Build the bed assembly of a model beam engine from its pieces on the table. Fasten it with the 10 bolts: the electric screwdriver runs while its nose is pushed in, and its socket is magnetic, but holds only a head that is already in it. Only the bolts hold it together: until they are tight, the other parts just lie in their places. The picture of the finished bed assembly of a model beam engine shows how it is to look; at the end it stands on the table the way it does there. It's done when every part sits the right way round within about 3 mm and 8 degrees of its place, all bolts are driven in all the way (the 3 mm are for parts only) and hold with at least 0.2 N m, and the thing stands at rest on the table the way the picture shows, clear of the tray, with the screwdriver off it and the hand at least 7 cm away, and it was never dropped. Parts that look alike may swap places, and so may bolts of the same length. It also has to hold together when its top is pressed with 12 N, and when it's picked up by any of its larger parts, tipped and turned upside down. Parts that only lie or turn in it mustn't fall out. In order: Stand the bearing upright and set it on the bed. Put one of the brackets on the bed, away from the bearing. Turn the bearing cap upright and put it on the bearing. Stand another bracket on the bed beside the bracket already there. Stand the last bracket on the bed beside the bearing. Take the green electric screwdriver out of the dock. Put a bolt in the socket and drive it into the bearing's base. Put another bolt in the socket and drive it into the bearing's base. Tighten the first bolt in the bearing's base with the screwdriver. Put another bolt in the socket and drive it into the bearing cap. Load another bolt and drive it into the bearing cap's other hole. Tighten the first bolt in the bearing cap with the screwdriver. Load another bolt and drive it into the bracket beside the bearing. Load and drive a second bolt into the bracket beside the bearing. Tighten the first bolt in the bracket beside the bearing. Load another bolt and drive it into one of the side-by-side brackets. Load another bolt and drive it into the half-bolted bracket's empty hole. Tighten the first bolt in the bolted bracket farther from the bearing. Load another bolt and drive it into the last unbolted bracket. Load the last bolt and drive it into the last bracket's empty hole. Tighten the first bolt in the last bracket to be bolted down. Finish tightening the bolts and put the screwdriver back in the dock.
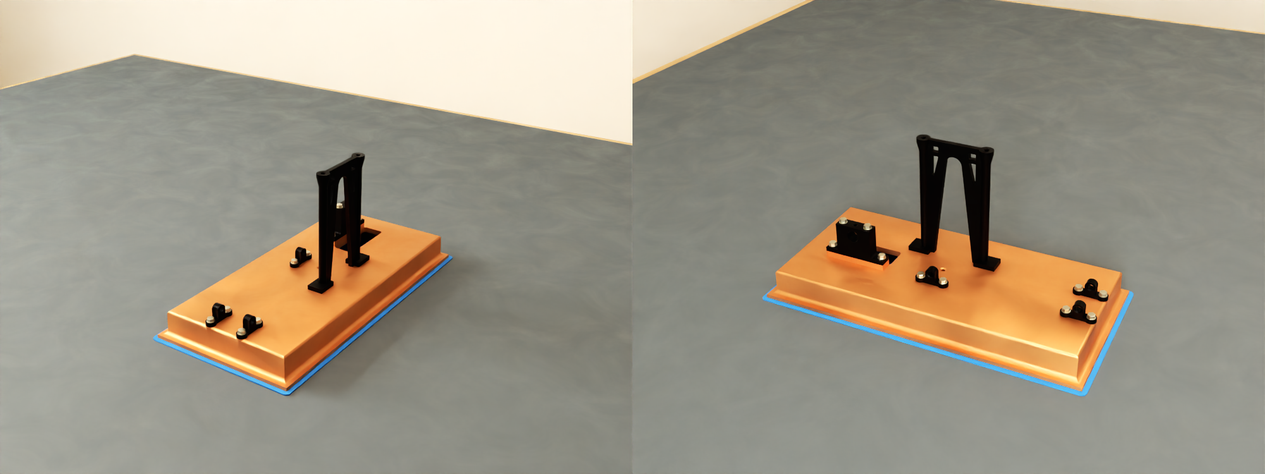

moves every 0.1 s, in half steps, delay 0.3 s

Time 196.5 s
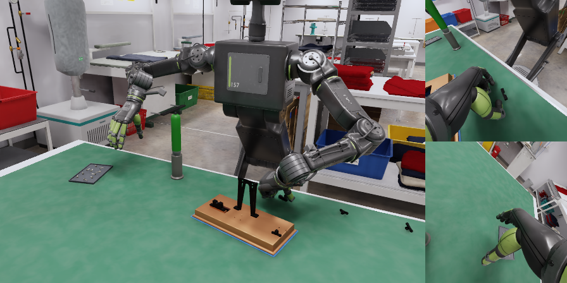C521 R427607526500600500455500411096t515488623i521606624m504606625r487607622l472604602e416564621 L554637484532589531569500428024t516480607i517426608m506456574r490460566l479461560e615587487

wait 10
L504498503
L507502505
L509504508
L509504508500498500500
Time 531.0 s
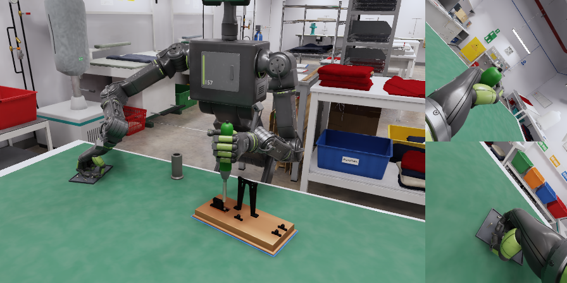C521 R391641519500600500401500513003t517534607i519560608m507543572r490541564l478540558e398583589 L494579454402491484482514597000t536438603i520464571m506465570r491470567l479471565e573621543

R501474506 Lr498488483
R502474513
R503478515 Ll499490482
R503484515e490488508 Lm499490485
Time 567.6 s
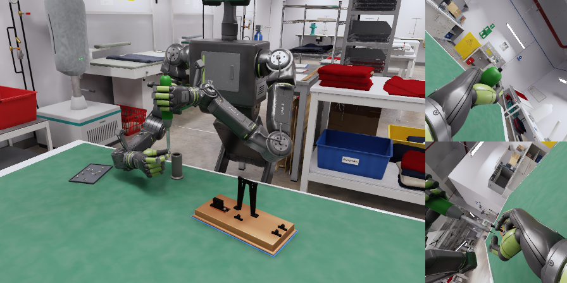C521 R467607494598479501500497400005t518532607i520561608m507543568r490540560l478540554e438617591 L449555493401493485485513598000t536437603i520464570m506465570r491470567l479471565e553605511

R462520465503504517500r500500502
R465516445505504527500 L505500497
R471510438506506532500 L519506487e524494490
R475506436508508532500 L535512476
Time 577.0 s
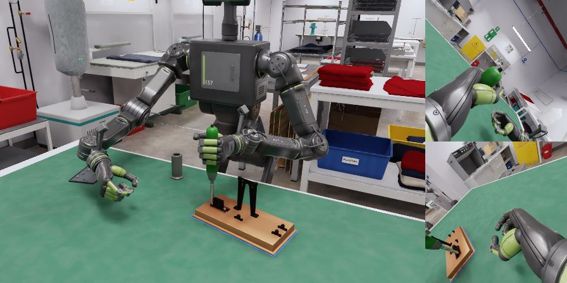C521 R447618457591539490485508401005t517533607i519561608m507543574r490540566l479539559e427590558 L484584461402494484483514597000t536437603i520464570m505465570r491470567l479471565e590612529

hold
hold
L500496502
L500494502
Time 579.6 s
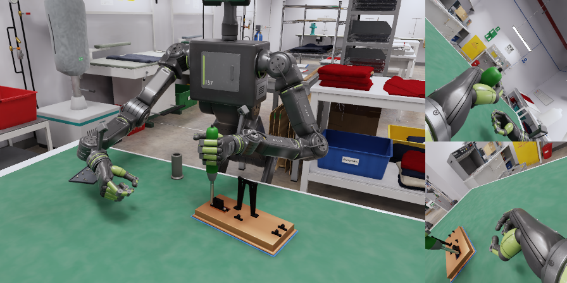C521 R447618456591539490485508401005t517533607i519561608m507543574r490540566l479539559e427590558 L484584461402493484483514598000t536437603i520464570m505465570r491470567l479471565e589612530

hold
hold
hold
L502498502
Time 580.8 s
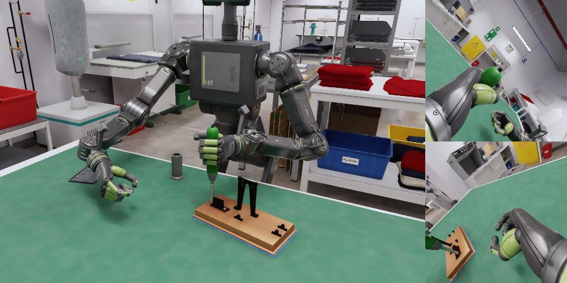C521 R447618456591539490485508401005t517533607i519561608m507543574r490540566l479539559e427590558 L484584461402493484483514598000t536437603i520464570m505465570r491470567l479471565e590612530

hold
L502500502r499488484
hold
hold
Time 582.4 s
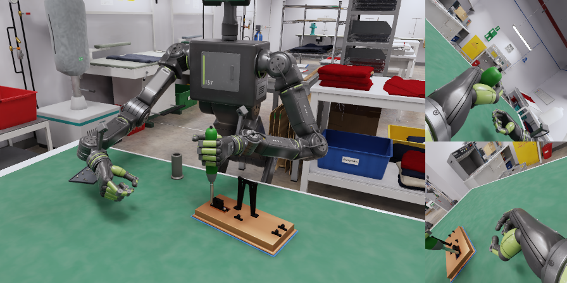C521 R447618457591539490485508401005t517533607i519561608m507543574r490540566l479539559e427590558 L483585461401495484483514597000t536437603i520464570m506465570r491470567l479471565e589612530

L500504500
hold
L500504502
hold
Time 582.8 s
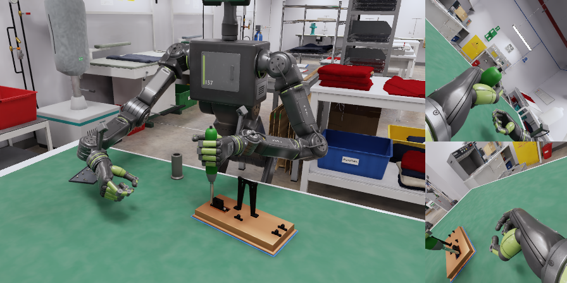C521 R447618457591539490485508401005t517533607i519561608m507543574r490540566l479539559e427590558 L483586461401495484483514598000t536437603i520464570m506465570r491470567l479471565e589612530

hold
hold
Ll499490484
hold
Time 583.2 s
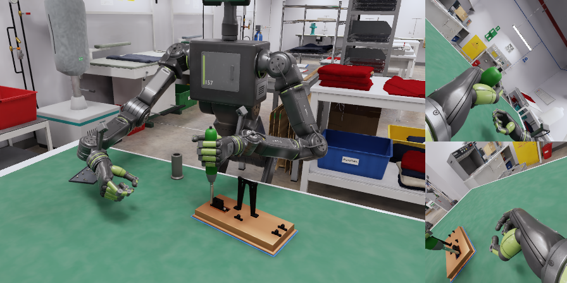C521 R447618457591539490485508401005t517533607i519561608m507543574r490540566l479539559e427590558 L483586461402495483483514598000t536437603i520464570m506465570r491470567l479471565e589612530

hold
hold
hold
hold
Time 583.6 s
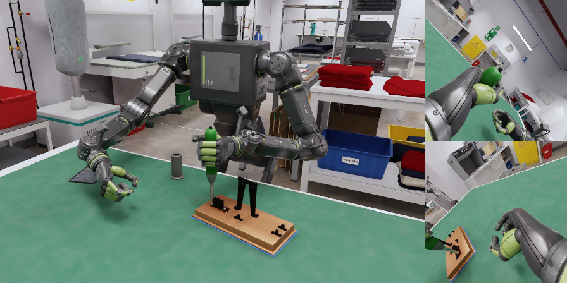C521 R447618457591539490485508401005t517533607i519561608m507543574r490540566l479539559e427590558 L483586461401495483483514598000t536437603i520464570m506465570r491470567l479471565e589612530

L502504502
hold
hold
hold
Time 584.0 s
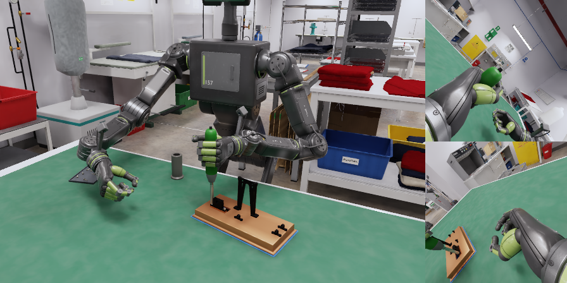C521 R447618457591539490485508401005t517533607i519561608m507543574r490540566l479539559e427590558 L483586461401495484483514598000t536437603i520464570m506465570r491470567l479471565e589612530

hold
hold
Lr498488484
hold
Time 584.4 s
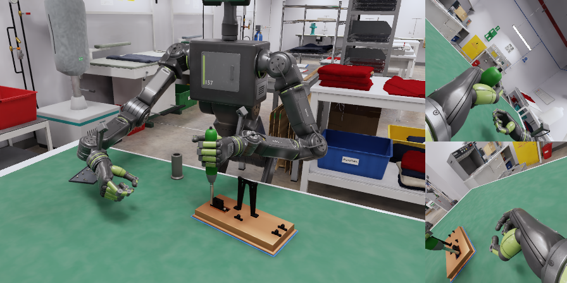C521 R447618457591539490485508401005t517533607i519561608m507543574r490540566l479539559e427590558 L483586461401495484483514598000t536437603i520464570m506465570r491470567l479471565e589612530

L500504500l500489484
Lm499490486
hold
L500502502
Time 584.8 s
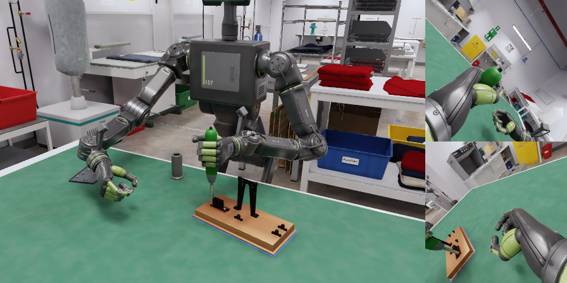C521 R447618457591539490485508401005t517533607i519561608m507543574r490540566l479539559e427590558 L483586461401495484483514598000t536437603i520464570m506465570r491470567l479471565e589612530

hold
L502504502m500490486
hold
L500504500r499488484
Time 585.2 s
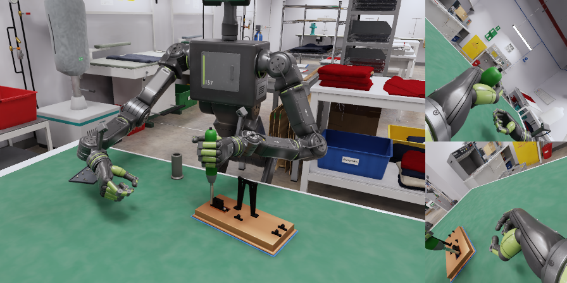C521 R447618457591539490485508401005t517533607i519561608m507543574r490540566l479539559e427590558 L483586461401495483483514598000t536437603i520464571m505465570r491470567l479471565e589613530

hold
hold
hold
hold
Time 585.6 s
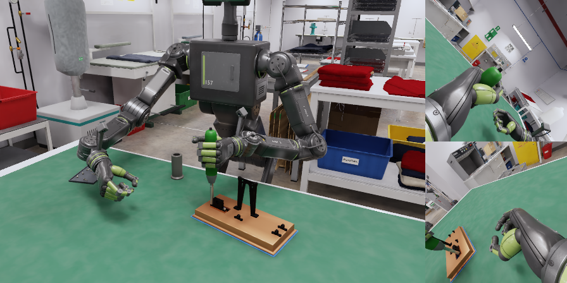C521 R447618457591539490485508401005t517533607i519561608m507543574r490540566l479539559e427590558 L483587461401495483483514598000t536437603i520464571m505465570r491470567l479471565e589613530

L502502502
Ll499490483
hold
hold
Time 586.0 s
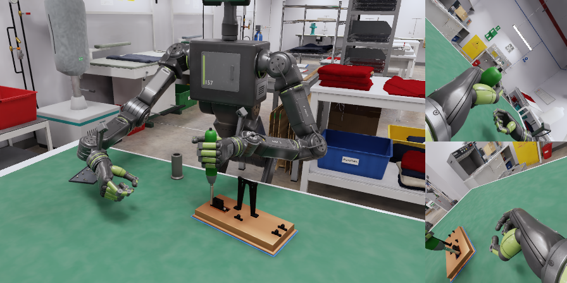C521 R447618457591539490485508401005t517533607i519561608m507543574r490540566l479539559e427590558 L483587461401495484483514598000t536437603i520464570m505465570r491470567l479471565e589613530

L500504502
hold
hold
Lm500490485
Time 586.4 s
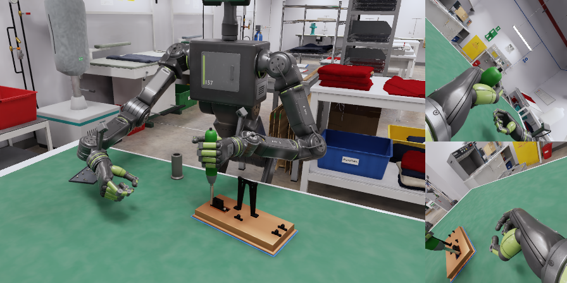C521 R447618457591539490485508401005t517533607i519561608m507543574r490540566l479539559e427590558 L483587461402495483483514597000t535437603i520464571m505465571r491470566l479471565e588613531

Ll500490483
Li501492486
hold
hold
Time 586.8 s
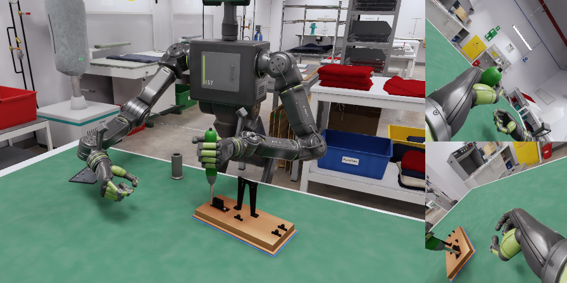C521 R447618457591539490485508401005t517533607i519561608m507543574r490540566l479539559e427590558 L483587461402495483483514597000t535437603i520464571m505465571r491470566l479471565e589613531

hold
Lr499487486
hold
hold
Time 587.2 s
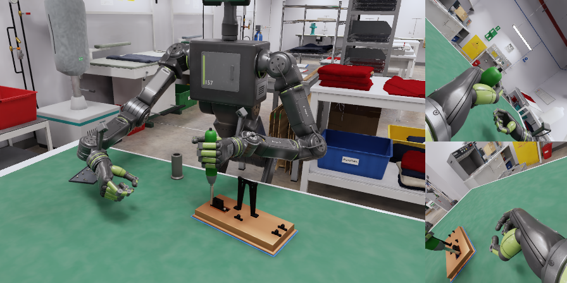C521 R447618457591539490485508401005t517533607i519561608m507543574r490540566l479539559e427590558 L483587461401495483483514597000t535437603i520464571m506465570r491470566l479471565e589613531

Lr498487486
L502500500
L504494501
L504492501
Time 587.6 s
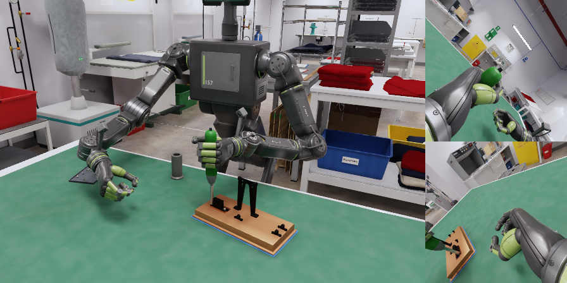C521 R447618457591539490485508401005t517533607i519561608m507543574r490540566l479539559e427590558 L483587461401495483483514597000t535437603i520464571m506465570r491470566l479471565e589613530

L506492501
L506492501i502492486m500491484
L504490503
L501486504
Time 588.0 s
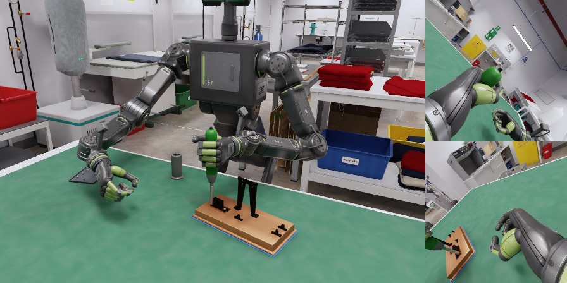C521 R447618456591539490485508401005t517533607i519561608m507543574r490540566l479539559e427590558 L484586461402495484483514598000t535437603i520464571m506465570r491470566l479471565e589612530

L501482504e512486480
L501478504
L500472502i501492486
L505468497
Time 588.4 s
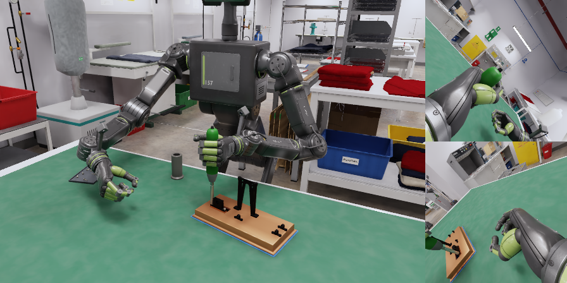C521 R447618456591539490485508401005t517533607i519561608m507543574r490540566l479539559e426590558 L484585461402493483483514598000t535437603i520464571m506465570r491470566l479471565e589613531

L516466489
L528472481r499487487
L537484474
L537502474e522490504
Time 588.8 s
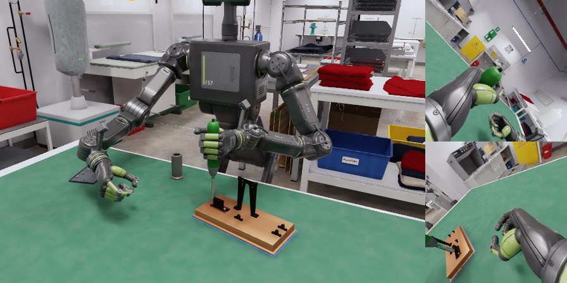C521 R447618456591539490485508401005t517533607i519561608m507543574r490540566l479539559e426590558 L485579460402494484483514598000t535437603i520464571m506465570r491470566l479471565e591609526

L526518482
L512524492
L502522500
L499514504
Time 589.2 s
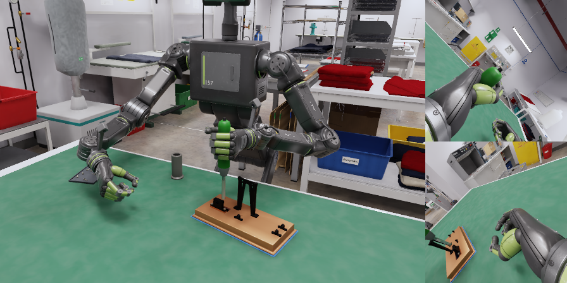C521 R447618456591539490485508401005t517533607i519561608m507543574r490540566l479539559e426590558 L493578454402494484483514598000t535437603i520464571m506465570r491469567l479471565e597605524

Lr499488485
L499498504m499490485
hold
hold
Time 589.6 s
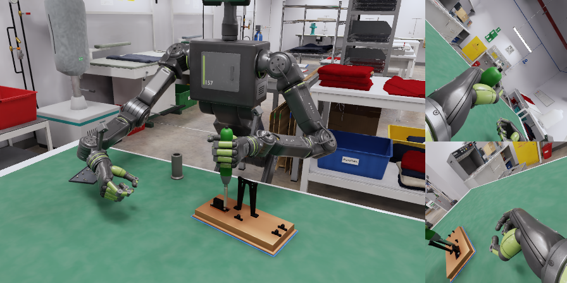C521 R447618456591539490485508401005t517533607i519561608m507543574r490540566l479539559e427590558 L494583454402494484483514598000t535437603i520464571m506465570r491469567l479471565e596608528

Lm500490485r498488485
hold
Lr498488484
Lr499488484
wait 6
Li502492485r499488484
hold
hold
hold
Li501492486
hold
hold
L497498504
L497500506
L497502506r499488483
L497500504
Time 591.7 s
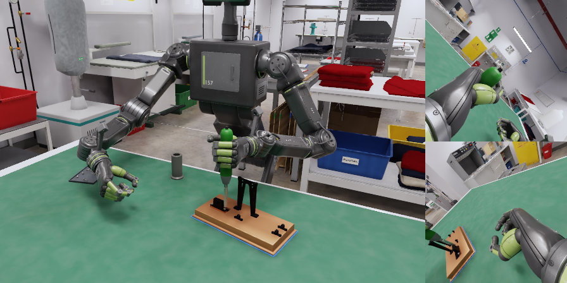C521 R447618456591539490485508401005t517533607i519561608m507543574r490540566l479539559e427590558 L494583454402494484483514598000t536437603i520464570m505465570r491470567l479471565e596609528

L497500504
L499502504
L500502502m500490485
L500500500r498487485
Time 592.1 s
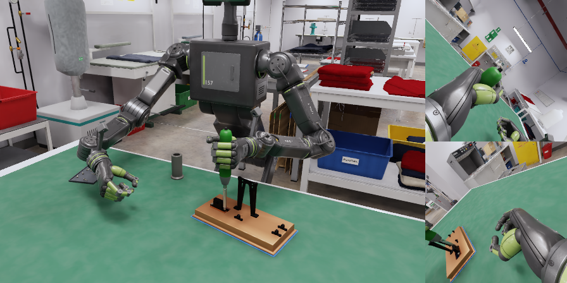C521 R447618456591539490485508401005t517533607i519561608m507543574r490540566l479539559e427590558 L493584454402493484483514598000t536437603i520464570m505465570r491470566l479471565e595609529

L500500502
L498502502
L495502503r499487486
L495504503
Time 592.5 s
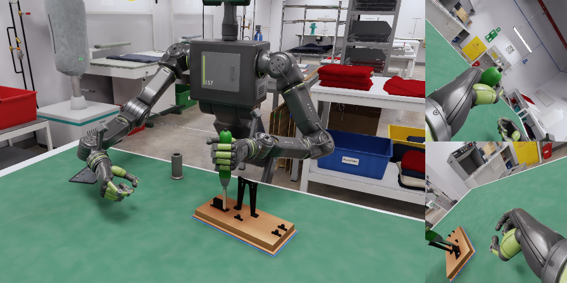C521 R447618456591539490485508401005t517533607i519561608m507543574r490540566l479539559e427590558 L493585454402494484483514598000t536437603i520464570m505465570r491470565l479471565e594610530

L496506501
L498506502
hold
Lr498487486
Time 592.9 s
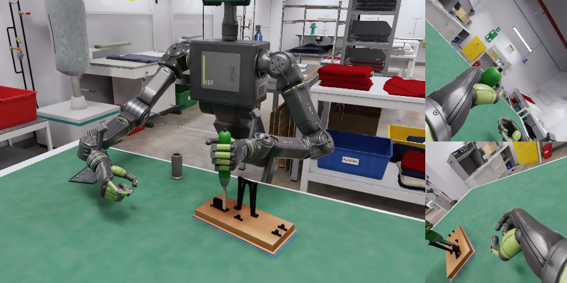C521 R447618457591539490485508401005t517533607i519561608m507543574r490540566l479539559e427590558 L492585454402494484483514597000t536437603i520464570m505465570r491470566l479471565e594610529

hold
hold
Lr498487487
hold
